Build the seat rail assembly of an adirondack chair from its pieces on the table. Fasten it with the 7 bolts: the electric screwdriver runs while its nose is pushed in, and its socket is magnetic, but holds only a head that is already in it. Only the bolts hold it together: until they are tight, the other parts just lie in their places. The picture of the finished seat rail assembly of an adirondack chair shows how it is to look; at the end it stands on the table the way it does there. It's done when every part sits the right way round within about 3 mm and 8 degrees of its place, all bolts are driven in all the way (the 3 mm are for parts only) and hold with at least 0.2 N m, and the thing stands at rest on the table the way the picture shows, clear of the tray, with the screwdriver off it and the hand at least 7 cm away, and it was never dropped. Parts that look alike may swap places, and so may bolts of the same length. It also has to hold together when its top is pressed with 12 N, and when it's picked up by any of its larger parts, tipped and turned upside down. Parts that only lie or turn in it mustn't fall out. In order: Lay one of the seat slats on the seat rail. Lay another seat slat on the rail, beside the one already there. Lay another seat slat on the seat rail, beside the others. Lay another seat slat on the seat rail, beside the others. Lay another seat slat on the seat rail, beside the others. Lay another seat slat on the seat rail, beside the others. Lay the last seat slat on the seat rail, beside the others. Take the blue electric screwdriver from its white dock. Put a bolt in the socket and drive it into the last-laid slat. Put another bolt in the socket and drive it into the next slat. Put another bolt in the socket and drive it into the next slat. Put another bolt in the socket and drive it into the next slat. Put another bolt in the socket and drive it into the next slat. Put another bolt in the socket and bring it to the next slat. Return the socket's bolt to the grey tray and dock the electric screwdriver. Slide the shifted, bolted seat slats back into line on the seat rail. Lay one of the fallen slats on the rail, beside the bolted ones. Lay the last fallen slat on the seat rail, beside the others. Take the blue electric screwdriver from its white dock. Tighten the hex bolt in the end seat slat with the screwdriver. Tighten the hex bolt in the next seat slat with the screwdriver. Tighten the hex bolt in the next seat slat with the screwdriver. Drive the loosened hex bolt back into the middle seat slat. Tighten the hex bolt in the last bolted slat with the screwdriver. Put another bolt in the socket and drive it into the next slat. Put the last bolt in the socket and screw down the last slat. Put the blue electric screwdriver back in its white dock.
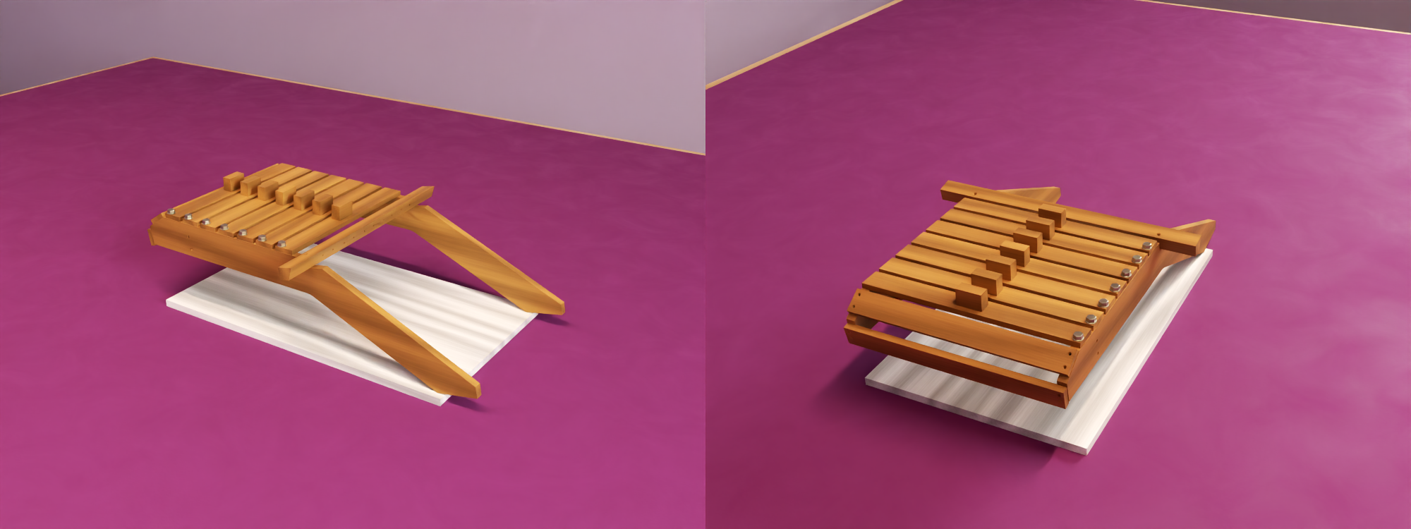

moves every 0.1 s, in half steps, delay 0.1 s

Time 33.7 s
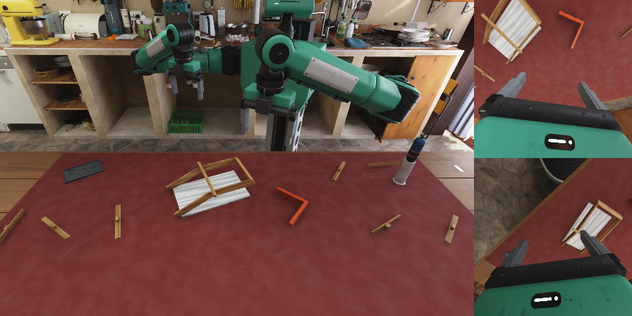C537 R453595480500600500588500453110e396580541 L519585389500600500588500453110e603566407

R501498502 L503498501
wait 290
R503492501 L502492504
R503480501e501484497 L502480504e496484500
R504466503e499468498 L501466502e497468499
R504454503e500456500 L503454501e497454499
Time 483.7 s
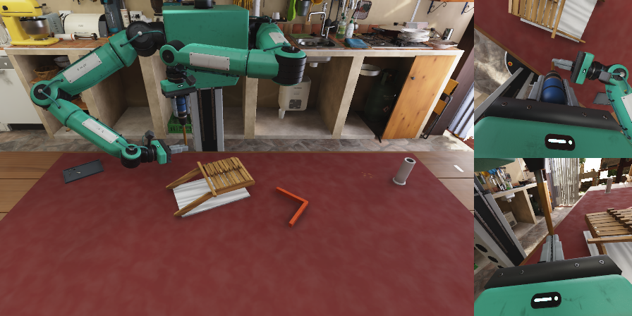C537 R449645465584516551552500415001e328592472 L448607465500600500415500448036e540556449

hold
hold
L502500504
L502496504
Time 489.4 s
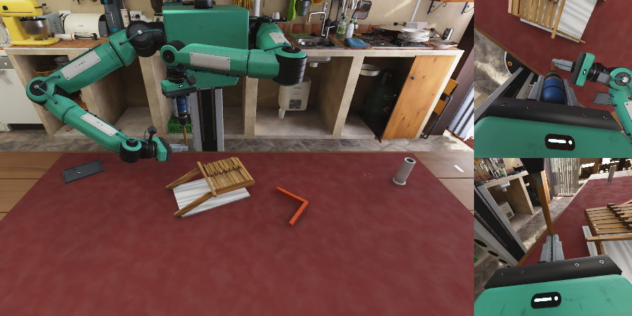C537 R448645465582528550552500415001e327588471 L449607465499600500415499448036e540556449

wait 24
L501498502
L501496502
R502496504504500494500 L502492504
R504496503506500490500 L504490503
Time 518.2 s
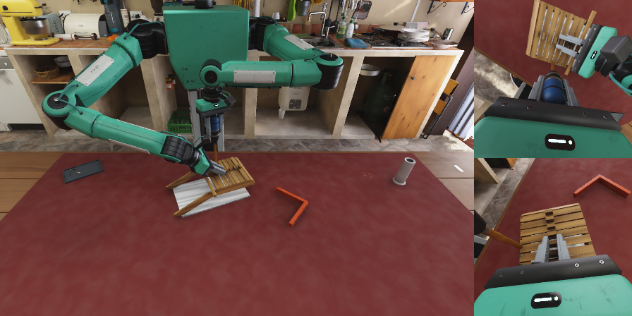C537 R487650434569566529539500408016e362588436 L479618450499600499415499448036e572563458

L501510502
hold
hold
hold
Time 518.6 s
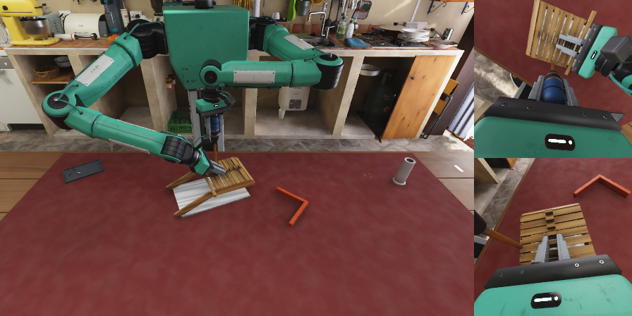C537 R487650434569566529539500408016e362588436 L479618450500600499415499448036e572563458

L503508501
L503510501
hold
hold
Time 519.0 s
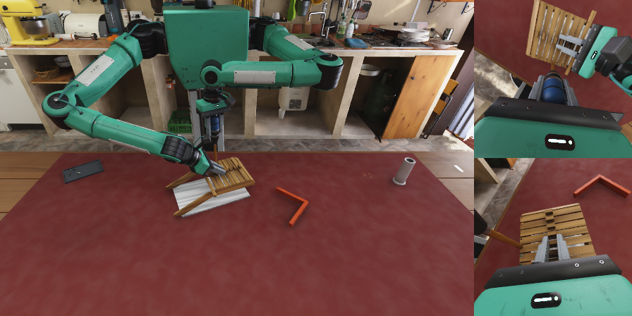C537 R487650434569566529539500408016e362588436 L480618450499600499415499448036e572563458

hold
hold
hold
R500512504499500503500
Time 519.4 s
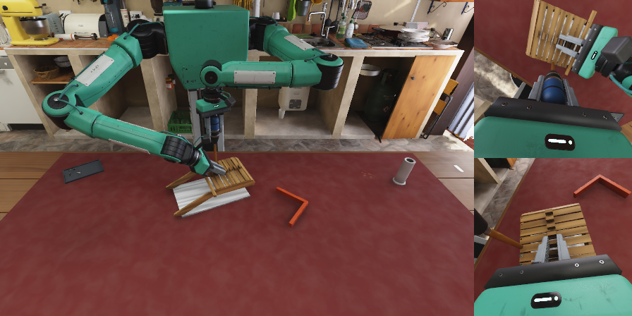C537 R487650434569566529539500408016e362588436 L480618450499600499415499447036e572563458

hold
hold
hold
hold
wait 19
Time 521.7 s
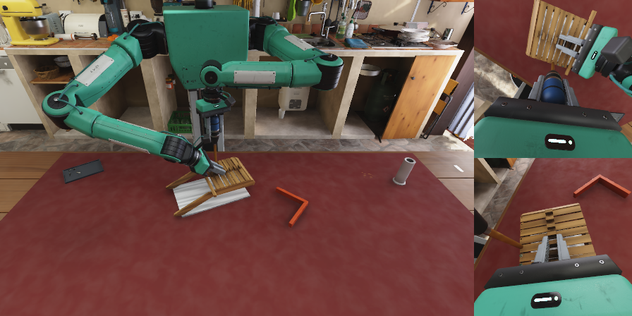C537 R487650434569566529539500408016e362588436 L480618450499600499415499448036e572563458

hold
hold
hold
hold
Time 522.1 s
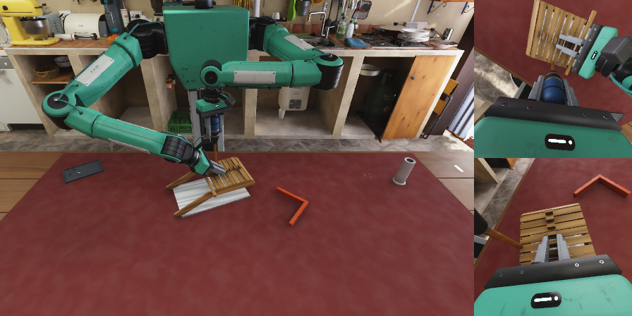C537 R487650434569566529539500408016e362588436 L480618450499600499415499448036e572563458

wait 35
R500512504499500503515
R500512504499500503513
L502506504
R501512502 L502502504
L501498502
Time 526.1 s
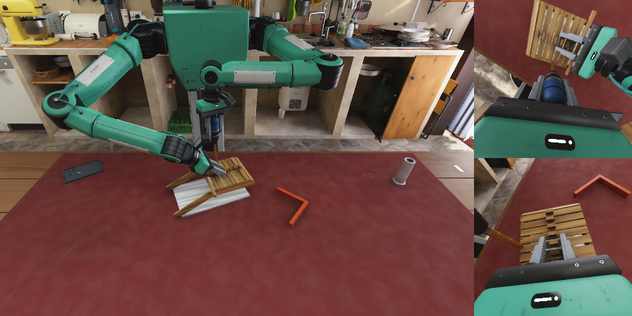C537 R487650434569566529539500408029e362588436 L480618450499600499415499448036e572563458

L501494502
R500512504 L500490500
L500488500
L501480502
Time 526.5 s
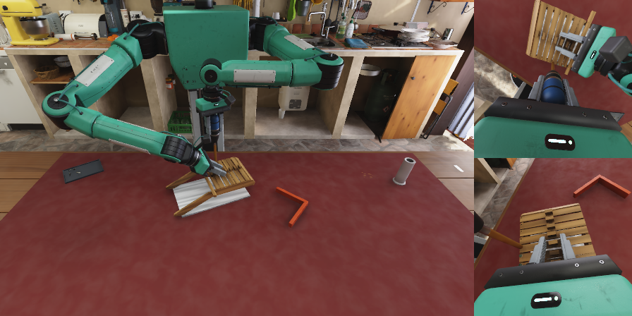C537 R487650434569566529539500408029e362588436 L479617450500600500415499448036e572563458

R500510504 L502474504
R501506502 L504470503
R501500502 L501470502
R499492503 L500472500
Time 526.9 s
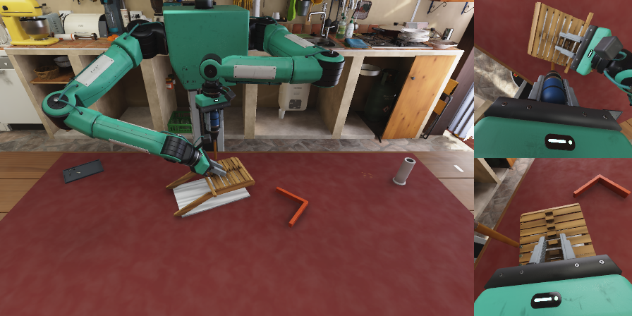C537 R487650433569567529539500408029e362588435 L480612450500600499415499448036e572560458

R493476503 L501478502
R487462502501502502500 L502482504
R474460501507506505500 L500490504
R459468502512514512500
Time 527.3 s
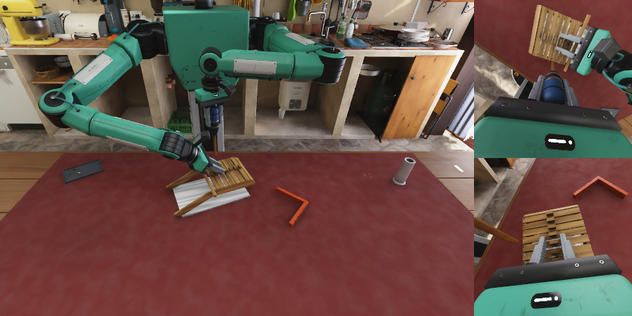C537 R485645433568567529538501408029e359584436 L480608450499600499415499448036e572558458

R440480505519524517500
R427494509525532524500
R416506514530538525500
R409508515532544529500e443462534
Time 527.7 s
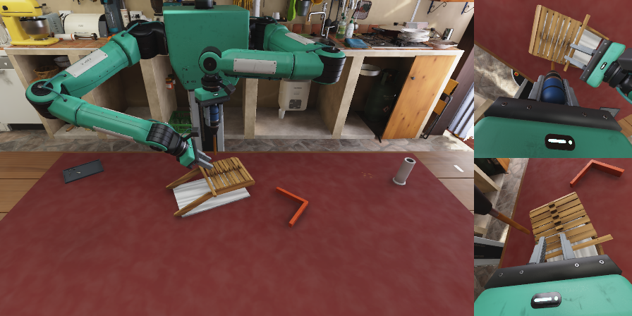C537 R472642434564572527518520404029e347577441 L479608450500600500415499448036e572558458

R402510514533546531500
R403510511533548531500
R401514512530550530500
R403516516528550531480
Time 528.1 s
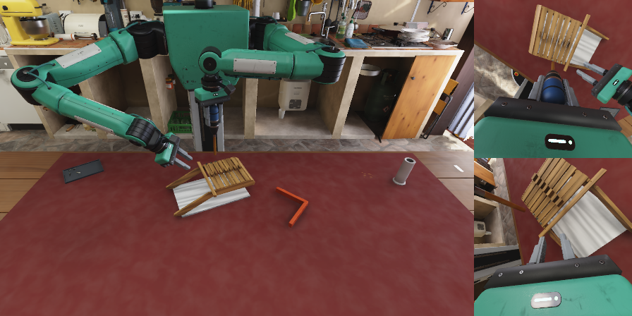C537 R451644436556579524478542412029e334570451 L479608450500600499415499448036e572558458

R405518519527552529500
R408516520526554527500
R407514518525554528500
R408510516525554528500
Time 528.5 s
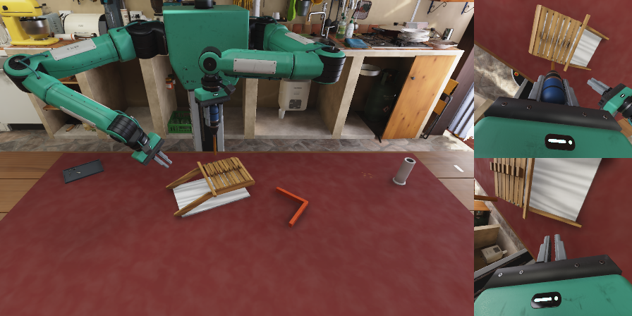C537 R430648440548585520439549438009e324565464 L479608450500600499415499448036e572558458

R408510516522556527500
R409510517519556526500
R409512519518556524500
R411514518518556524500
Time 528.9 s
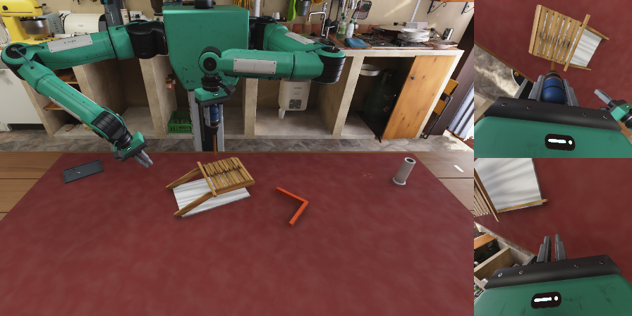C537 R410650443538591516412541477009e316559478 L479608450500600499415499448036e572558458

R408514522516560523500
R406510521514560524500
R406508521513558523500
R406510517512560521500
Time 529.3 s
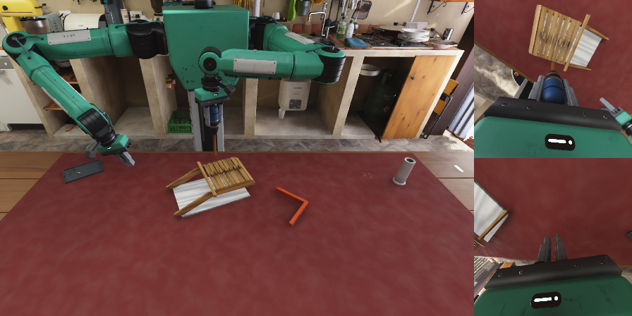C537 R390653447529595513406526522009e311553491 L479608450500600499415499448036e572558458

R405512515510560520500e488480557
R405512515508560521500
R403510516506562522500
R403510516505564520500e495480549
